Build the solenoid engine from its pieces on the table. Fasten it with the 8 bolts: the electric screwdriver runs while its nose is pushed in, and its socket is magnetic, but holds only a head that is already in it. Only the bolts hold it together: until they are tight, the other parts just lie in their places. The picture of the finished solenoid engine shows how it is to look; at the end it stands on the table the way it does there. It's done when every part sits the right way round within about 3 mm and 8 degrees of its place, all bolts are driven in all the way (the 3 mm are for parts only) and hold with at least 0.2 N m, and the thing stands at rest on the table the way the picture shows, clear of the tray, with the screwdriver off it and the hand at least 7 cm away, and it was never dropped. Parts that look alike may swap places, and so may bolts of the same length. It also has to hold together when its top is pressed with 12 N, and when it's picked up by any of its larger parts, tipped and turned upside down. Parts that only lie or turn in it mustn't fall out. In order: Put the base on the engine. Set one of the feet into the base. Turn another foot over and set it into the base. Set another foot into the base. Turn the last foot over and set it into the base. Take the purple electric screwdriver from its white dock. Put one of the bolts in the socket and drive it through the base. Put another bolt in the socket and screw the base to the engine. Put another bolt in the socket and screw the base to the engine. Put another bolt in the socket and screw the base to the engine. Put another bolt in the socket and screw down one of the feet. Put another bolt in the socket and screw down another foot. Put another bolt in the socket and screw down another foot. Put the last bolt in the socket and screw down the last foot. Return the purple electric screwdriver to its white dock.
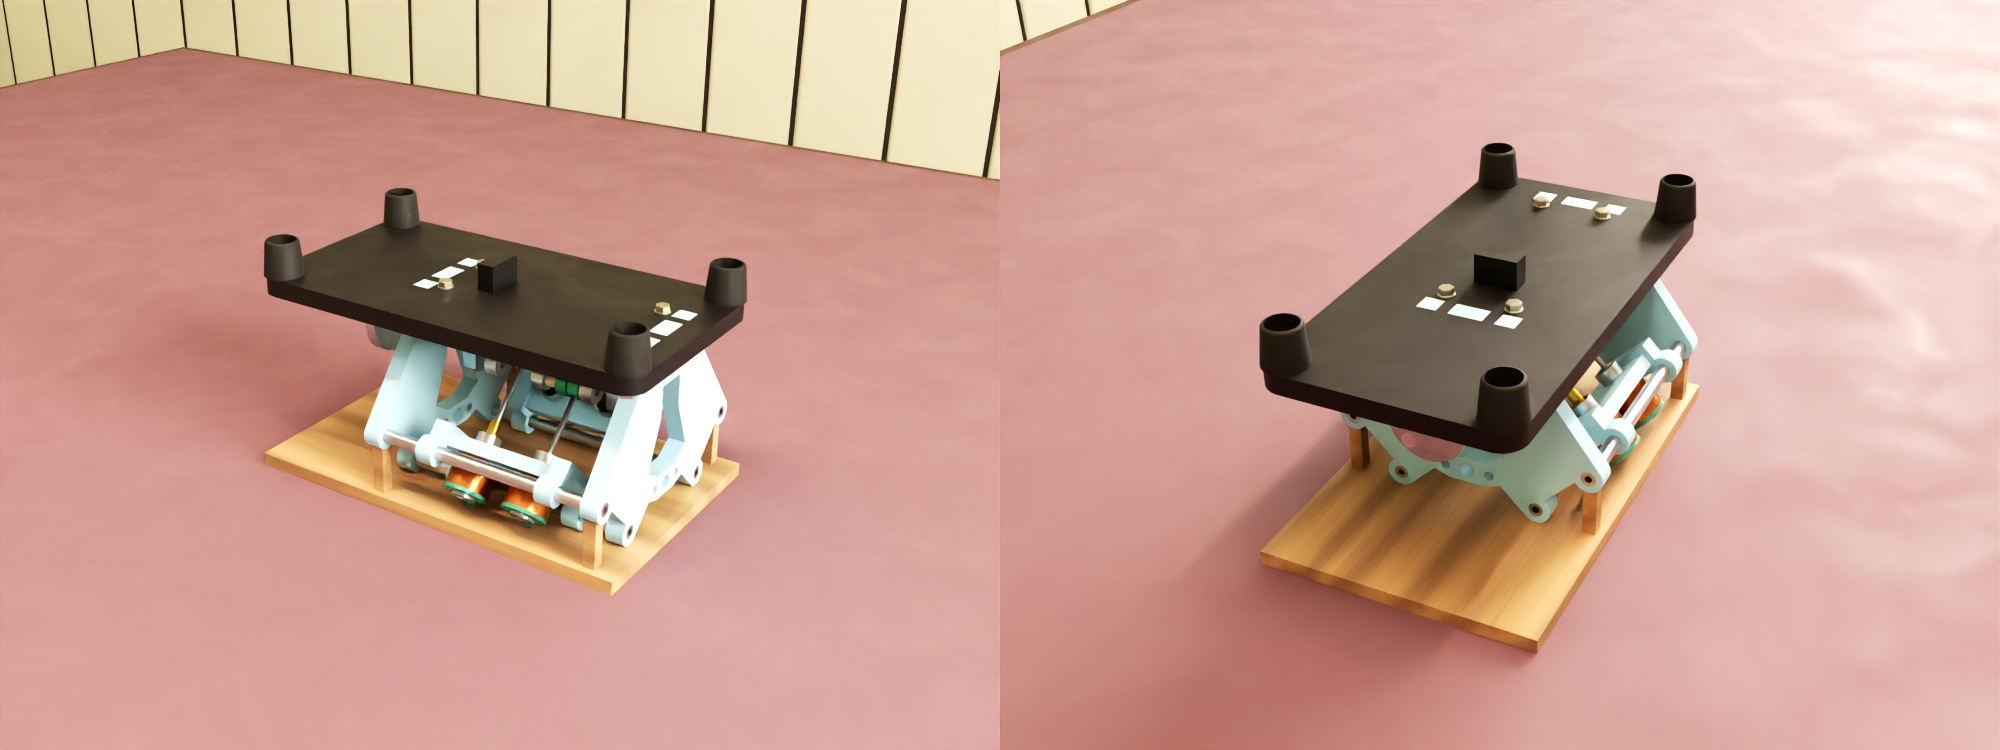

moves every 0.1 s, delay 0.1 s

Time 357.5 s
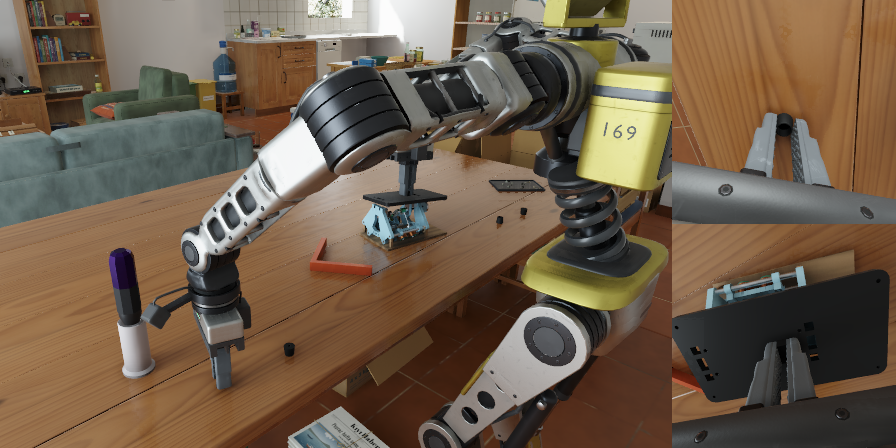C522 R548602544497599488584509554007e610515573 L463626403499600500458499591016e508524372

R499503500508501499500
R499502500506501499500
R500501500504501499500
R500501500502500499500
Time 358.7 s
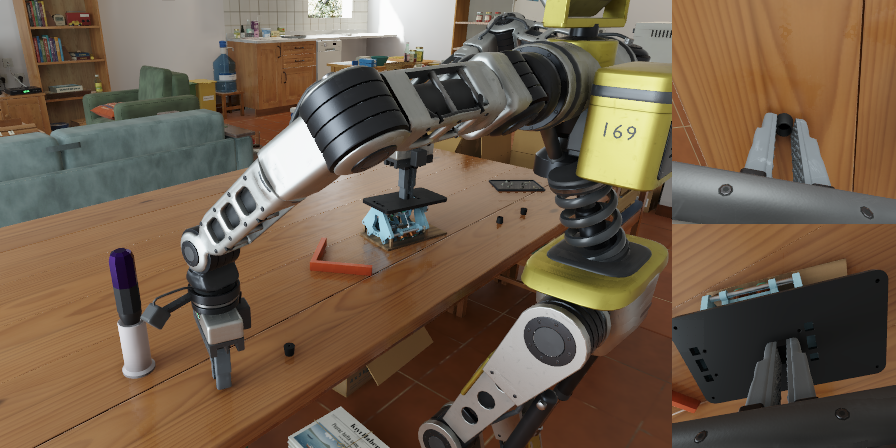C522 R548604544499600500584501554007e605513570 L463626402499600500458499591016e508524372

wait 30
R500500500501500499500
R500501500
R500502500
R500503500500501500500
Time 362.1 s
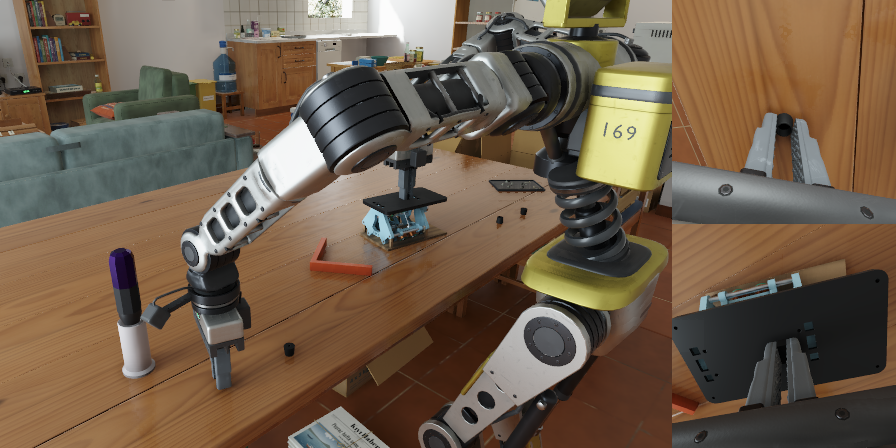C522 R548604544500600501584500554007e604513570 L463626402499600500458499591016e508524372

R500503500
R500502500500499500500
hold
R500501500500500500500
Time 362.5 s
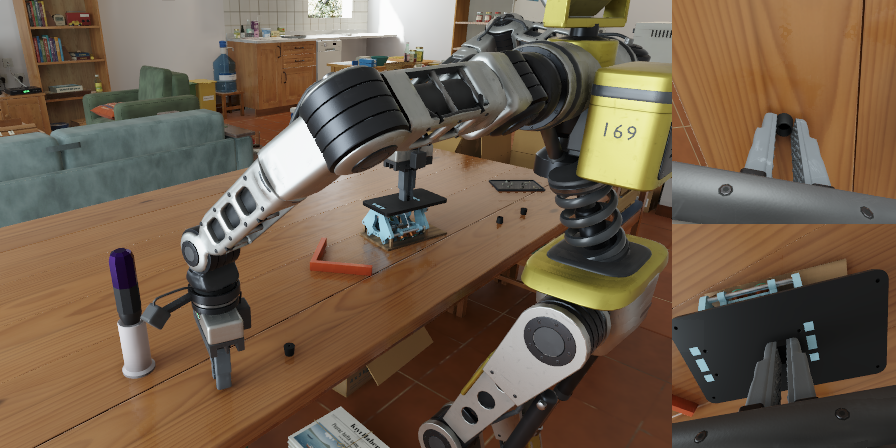C522 R548605544500600501584500554007e604514570 L463626402499600500458499591016e508524372

hold
R500501500500501500500
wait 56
R500502500500500500523 L500498500
L500494500
R500500500 L501489503
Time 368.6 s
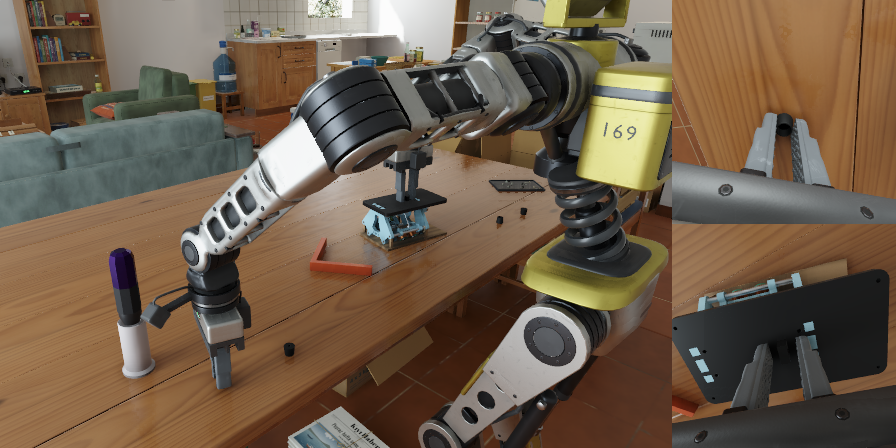C522 R548605544500600501584500554030e604514570 L463626402499600500458499591016e508524372

R500497500 L503484509
R501493501 L507483518
R504488502500501500500 L513485528
R511485505500502500506 L517487538
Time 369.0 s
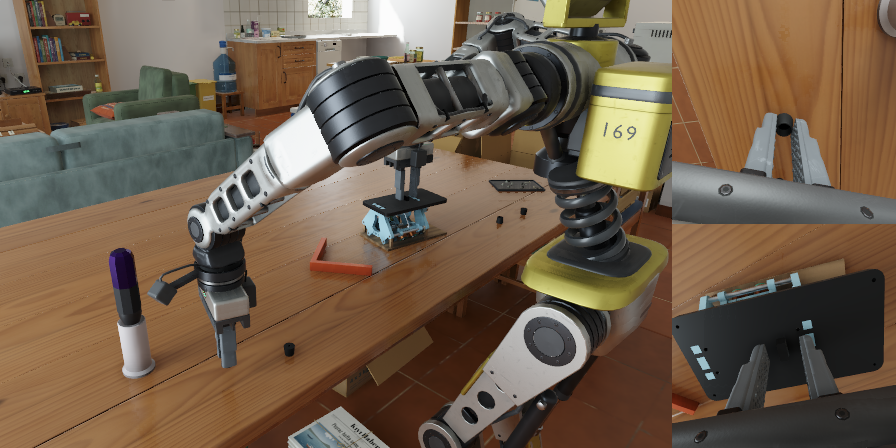C522 R548603544500600501584500554030e604513570 L466619408499600500458499591016e510522370

R521485509500503500500e521485507 L519489544
R531490514500505500500 L521491547
R540496517500506500500 L521492548
R545500518500507500500e550506514 L521493548
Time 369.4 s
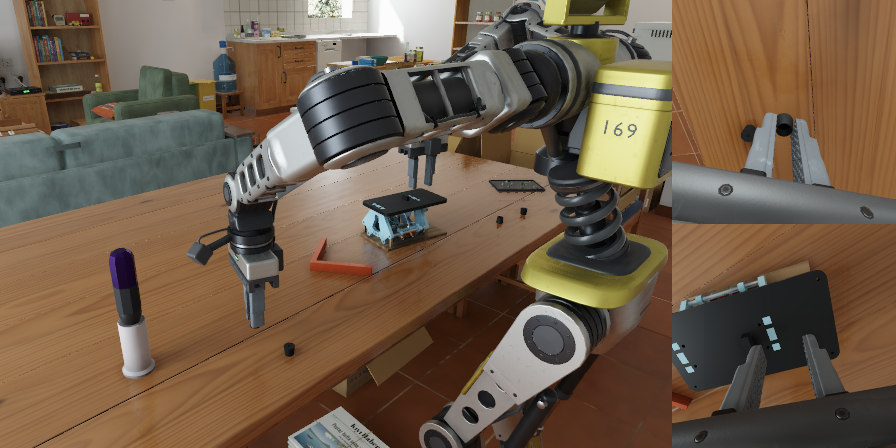C522 R559598549499600501588500548036e614507573 L474614427499600500458499591016e507523373

R546501519499508499500e557516513 L521493548
R547503519499508499500e559520509 L520492548e482516524
R548504519500507500500e561521504 L520492548
R547507519500507500500 L520492548
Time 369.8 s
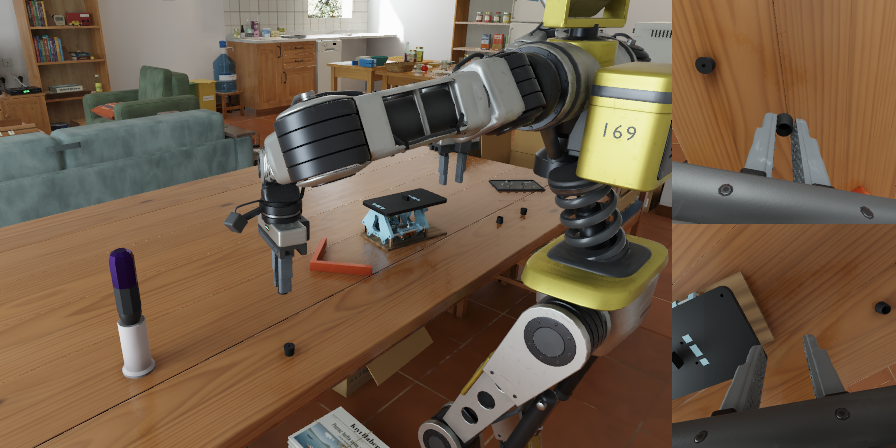C522 R580599557499600500592500538036e638513578 L483611449498600501457499590016e501531381

R547510520500507499500e557519491 L521494548
R546510520500507499500 L520493548
R546510520500508500500 L520492547
R546513520500508500500 L521492547
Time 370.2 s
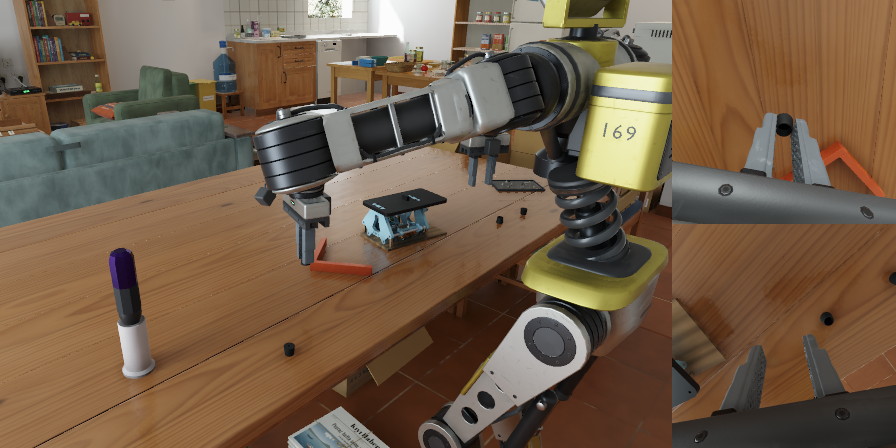C522 R600602565499600500596501528036e664521574 L492608470499600501457499590016e493538397

R547517520500507500500 L520493547
R546517521500507500500 L520492548
R545518520500507499500 L521492548
R541518517500507499500 L521492547
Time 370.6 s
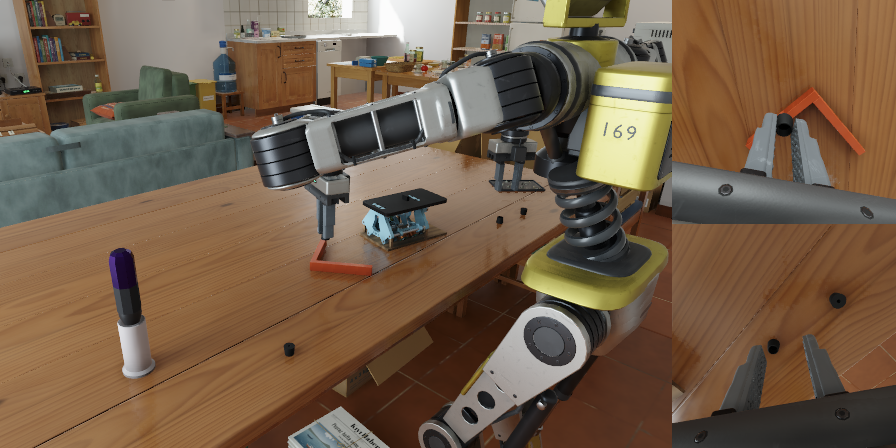C522 R621610574499600500599501517036e684526563 L501604491499600501457499590016e489544417

R534519514500506500500e516500485 L520492547e503501551
R524519510501504500500 L521492547
R513518506 L520492547
R506514503500501500500 L520492547
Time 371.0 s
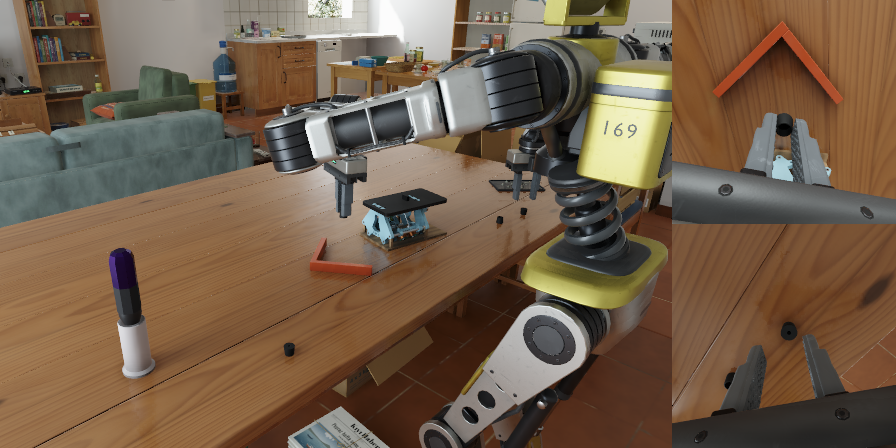C522 R634618579499600500600501509036e692527557 L511601511499600501457499590016e490545439

R502510501 L520492547
R500506500 L520493545501500501500
L519496542
L515501534
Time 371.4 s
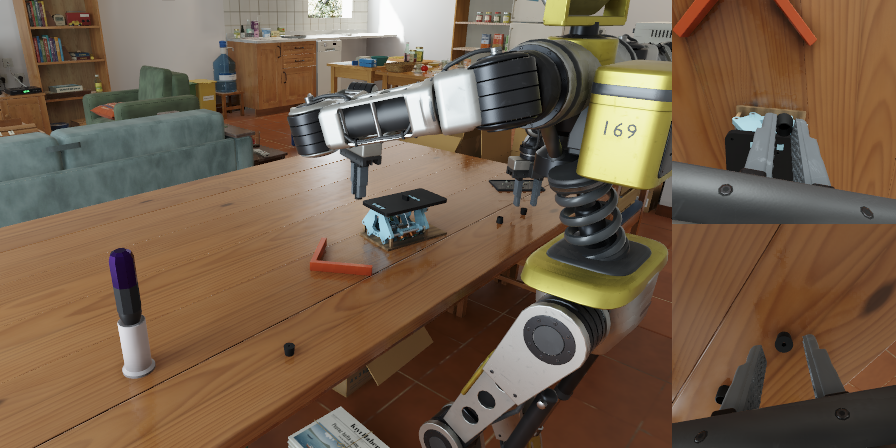C522 R634622580499600500600501509036e690527558 L519598531498600501457499590016e497545460

L510506524
L505510514
L502511506
L501508501
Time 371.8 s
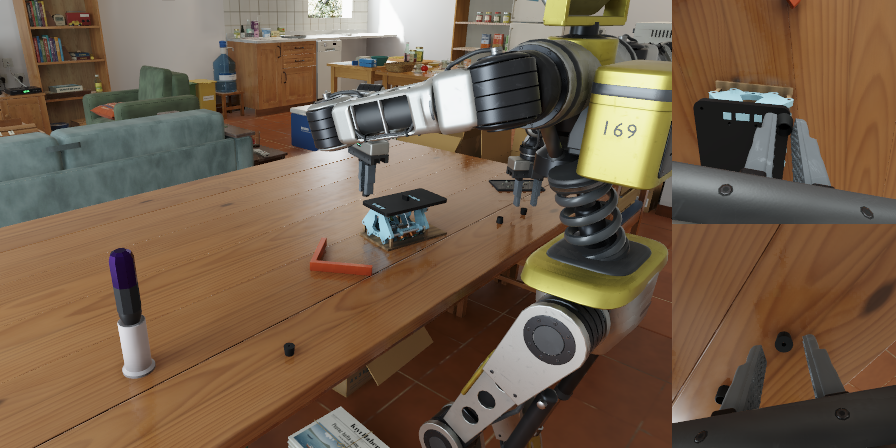C522 R634622580499600500600501509036e690527558 L523601541498600501457498590016e504545471

L500505500
hold
hold
hold
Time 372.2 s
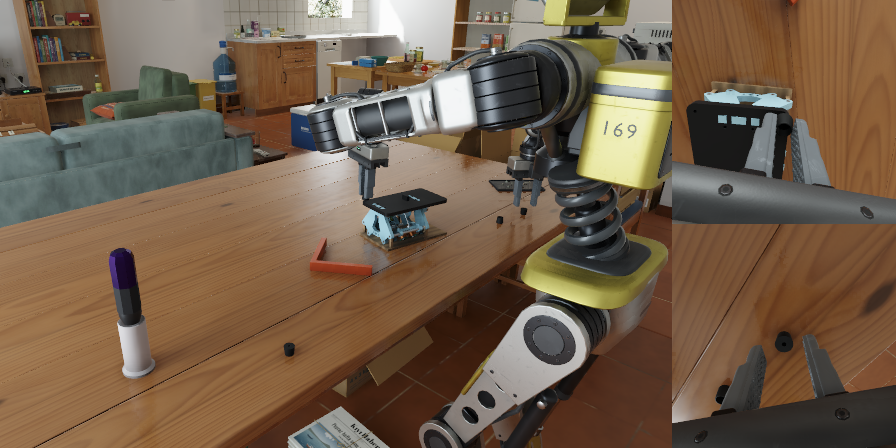C522 R634622580499600500600501509036e690527558 L523602541498600502457498590016e505546471

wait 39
R500501500
R500505500 L500501499499500500500
R500508500 L500502499
R500509500 L501502499
R500507500500500500476 L501502499
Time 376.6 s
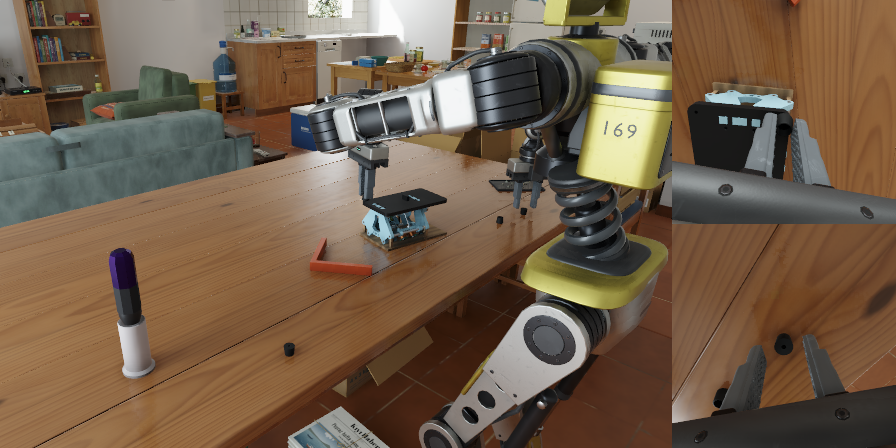C522 R635624580499600500600501509036e689527559 L523603540498600501457499590016e505546471

L500502499
R500501500 L500502500500500500515
L500501500
hold
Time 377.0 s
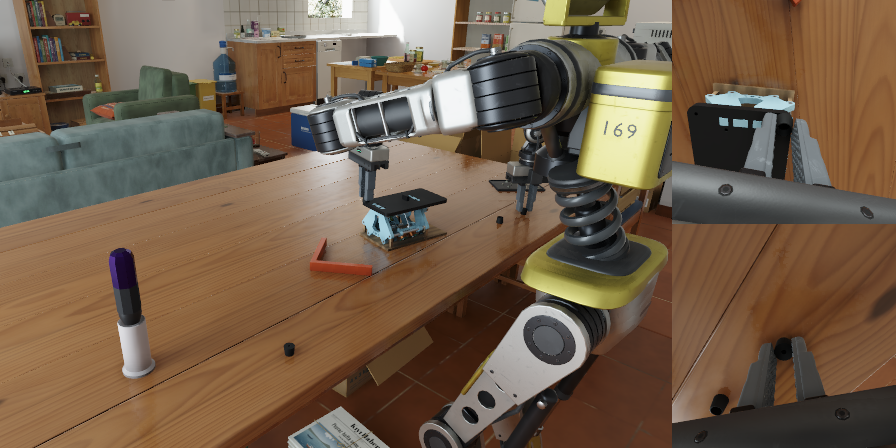C522 R635625580499600500600501509017e688527560 L523604540498600501457499590029e505546471

R500500500500500500495
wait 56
L500499500
R500497500 L500496500
R500492500 L500492500
R497484498500499500500 L500487499501500499500
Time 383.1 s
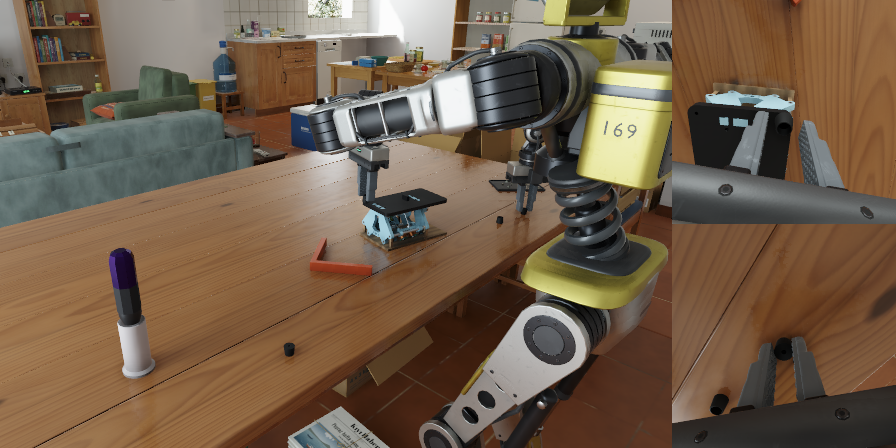C522 R635625580499600500600501509017e689527559 L524603540498600501457499590031e505546471

R492478496499498501500 L501483498503499497500
R483474491497496503500 L502482496506498494500
R475473485496494504500 L503483494508498492500
R466473481494492506500 L505485493510497489500
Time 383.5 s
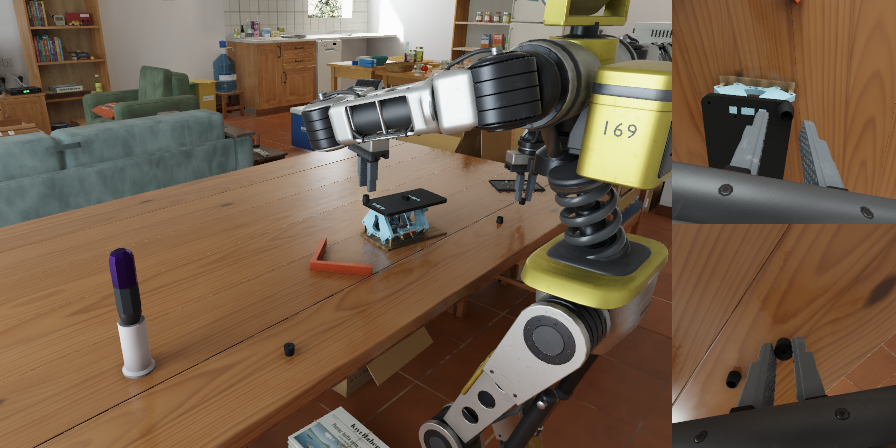C522 R631616578497600498599503512017e691527557 L524596539503600506456496590031e502544468

R461474478493490509500 L506487493511496487500
R459475476491490511500 L506488492511496487500
R459476475490491512500 L505487492511497487500
R461477476490491514500 L505487492512497486500
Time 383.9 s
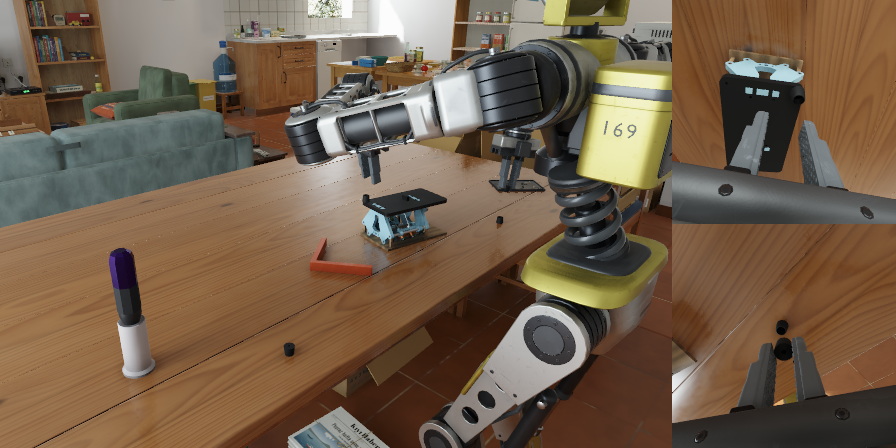C522 R615605568486598487596517524017e688526560 L526590536519596522450490586031e496547456

R462477477490492515500 L505487492512497486500
R464477478490493515500 L505487491511497486500
R466478480489493515500 L505487491510497486500
R467479481489493515500 L505486492511497486500
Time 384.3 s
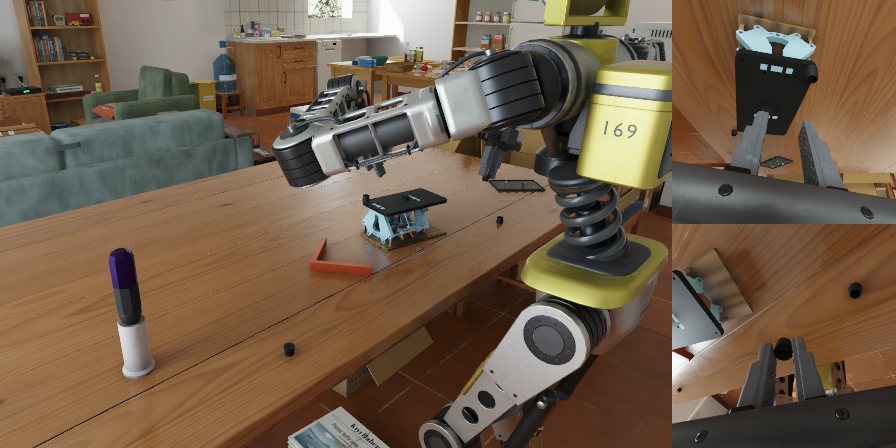C522 R598594558468590470586540531017e683526564 L529584532537584539444486582031e493552442

R468479482490494516500 L505486492511497486500
R470479482491495516500 L505486490510497485500
R471480482491495516500 L505485490510497485500
R471480483490495516500 L504485490511498485500
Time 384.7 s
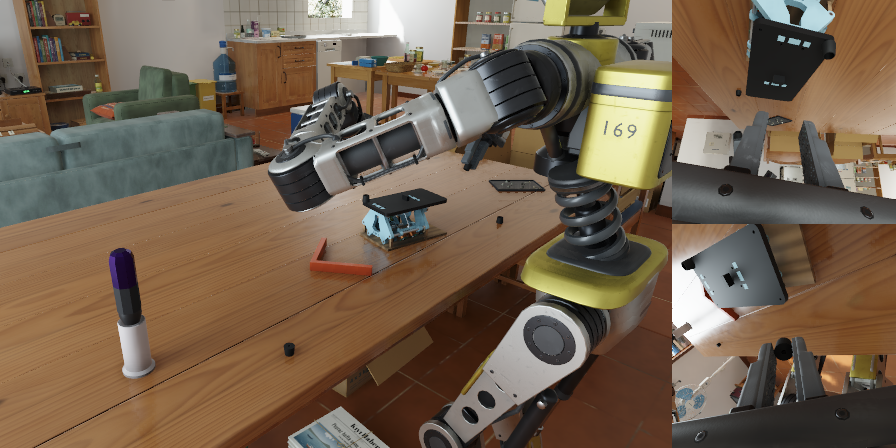C522 R584585550453575454571564531017e679526567 L531578528551567553437487577031e493557430

R471480484490496517500 L504485491511498485500
R473481484491497517500 L504485491510498485500
R474481485491497517500 L504485490510499485500
R474481485491497517500 L504485490510499485500
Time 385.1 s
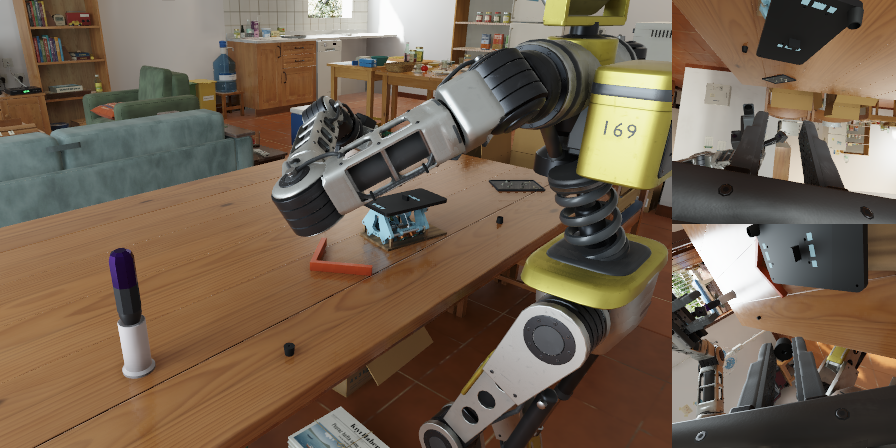C522 R571577543440554441550583525017e673527570 L533572524562545564432489572031e496562418

R474480485491498517500 L503485490510499485500
R475480486490498517500 L503485490510499485500
R477481487490499517500e483513505 L503485491509499486500
R478482487491499516500 L504487493508500487500
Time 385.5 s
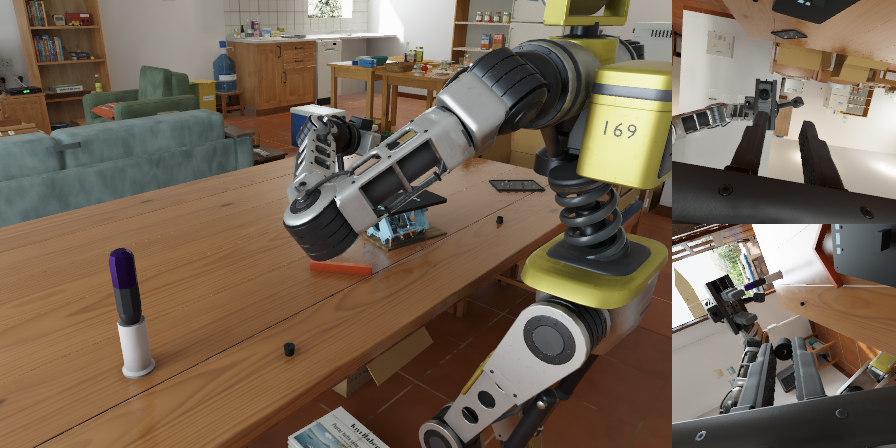C522 R560568537432529433526595514017e666533573 L534565519568520570429494570031e501567410

R478483487492499515500 L505489496507500489500
R480487487494499512500 L507493501505500493500
R483491489496500508500 L509496505503500497500
R487495489497500505500 L510498508
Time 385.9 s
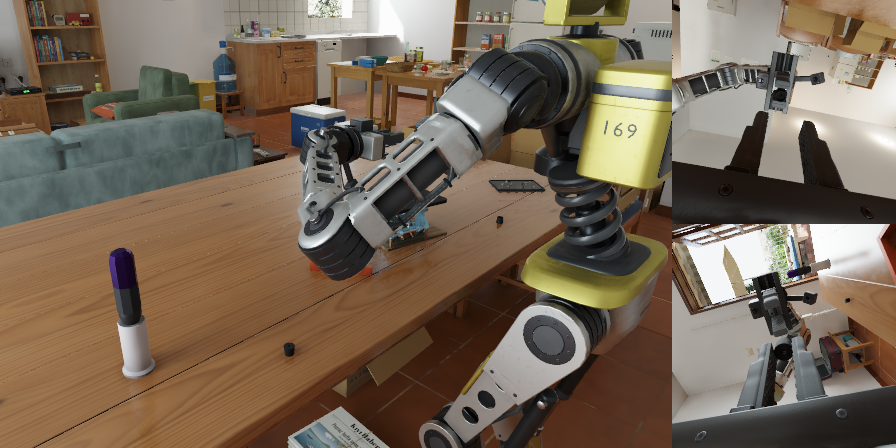C522 R550561531429505429505600502017e658540575 L536561518569502572428499570031e506572408

R491498490 L509499508500500499500
R494500493 L506500506
R496499496 L504500504
R498500498
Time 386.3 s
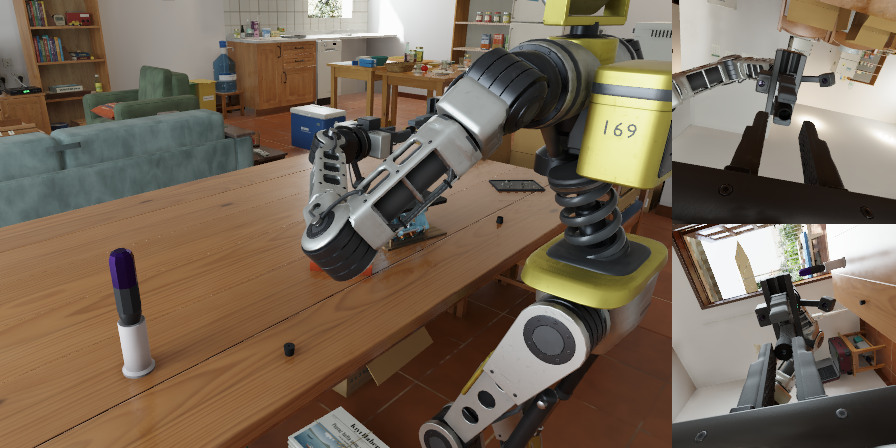C522 R545560527429500429500600500017e654543575 L540560521570500572428499570031e506574411

hold
R500500500
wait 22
L501500501
L503500503
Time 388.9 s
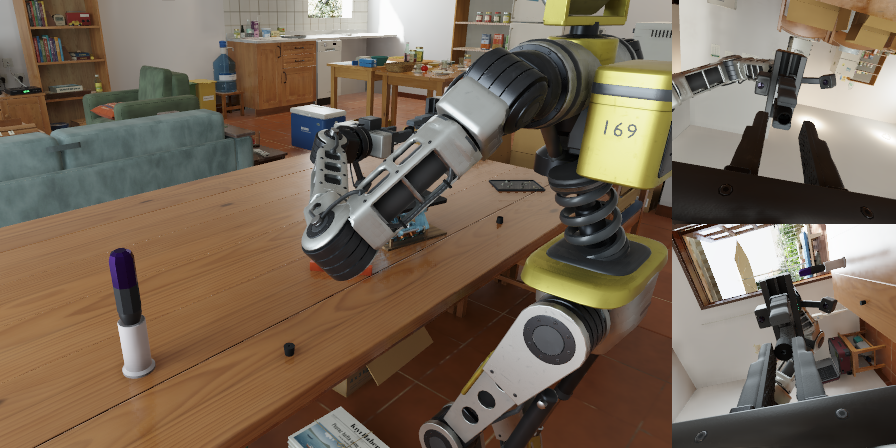C522 R545560526429500429501600500017e653543575 L540560521569500572428499569031e506574412

L505500505
L506499507
L506499508
L505499507501500500500
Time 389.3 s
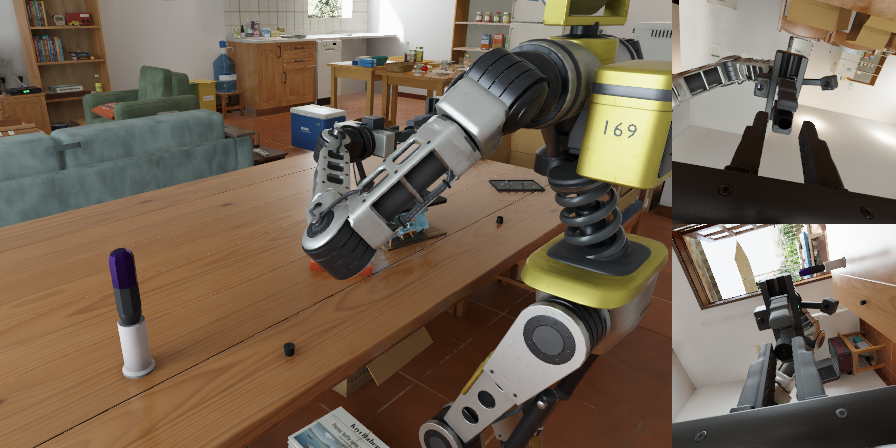C522 R545560526429500429501600500017e653543575 L542560523570500572428499570031e506574414

L503500504
hold
hold
L500500500500500500480
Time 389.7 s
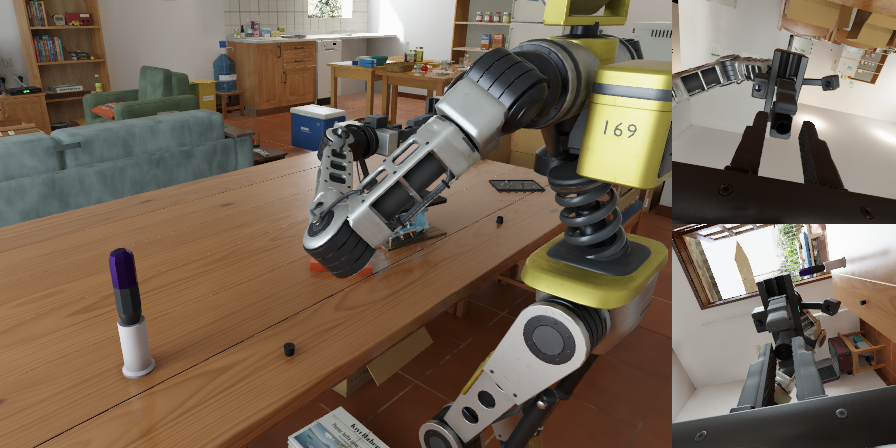C522 R545560526429500429501600500017e653543575 L544560525570500572428499570031e506575416

hold
hold
L500500500
hold
L500500500500500500495
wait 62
R500500500500500500514
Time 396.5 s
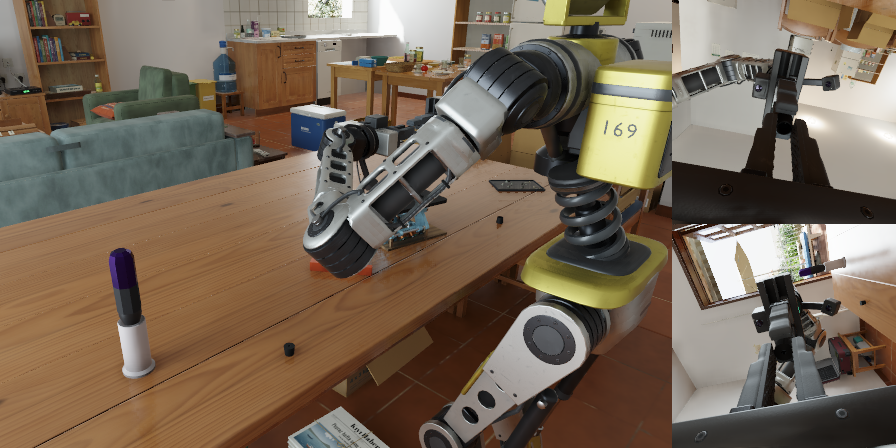C522 R545560526429500429501600500017e653543575 L544560525570500572428499570015e506575416

R500500500500500500513
hold
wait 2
R501500501
R502500502
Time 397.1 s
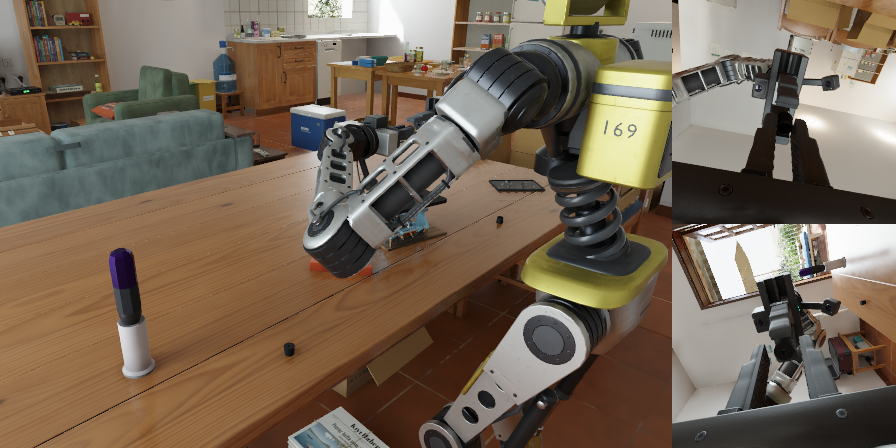C522 R545560526429500429501600500030e653543575 L544560525570500572428499570015e506575416

R506500505 L500500499
R510501510501500499500 L499500499
R516504513503500498500 L497501497499500501500
R520509516505500496506 L495504496497500503500
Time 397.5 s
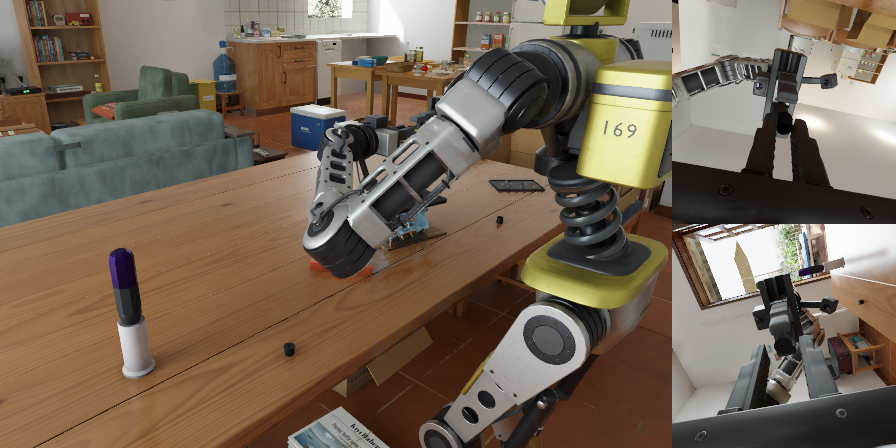C522 R547560529429501429501600500030e656542575 L544560525570500572428499570015e506575415

R523515515507500492500 L495507496494500505500
R523521514510500489500 L496510497492500508500
R524524512512500488500 L497513499490500511500
R524525512513500487500 L498516500487500513500
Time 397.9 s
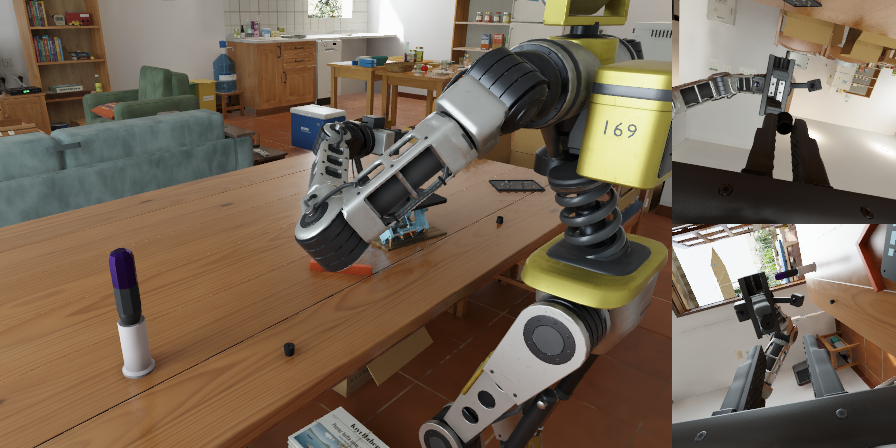C522 R557566535430516431512599511036e664536573 L542563523569511571428499570015e503571414

R524525512514500487500 L498516501486499513500
R524525513514499487500 L498516501487499513500
R525524513513499487500 L498516500487500514500
R526524513513500487500 L497516500487500514500
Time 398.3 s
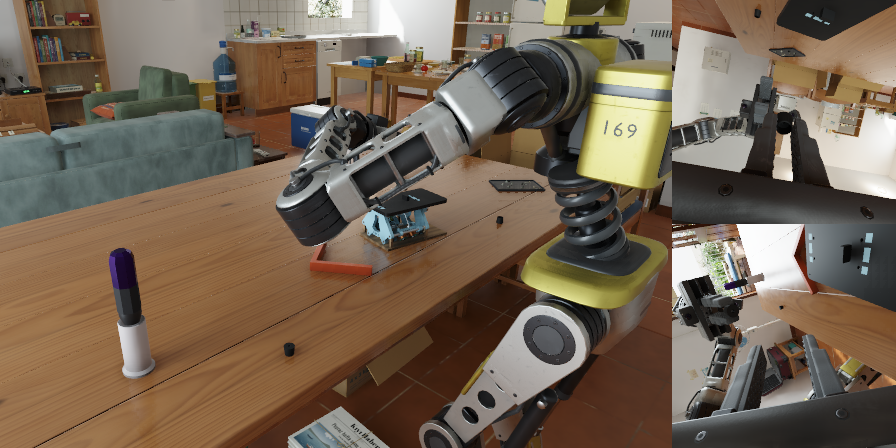C522 R568577541436543437530590531036e671531571 L541569524564537567428498569015e496562417

R526524513513500486500 L497516501486500513500
R525524514514500486500 L498516501486500513500
R525524514514500487500 L498515500487500514500
R526523513513500487500 L497515500487500514500
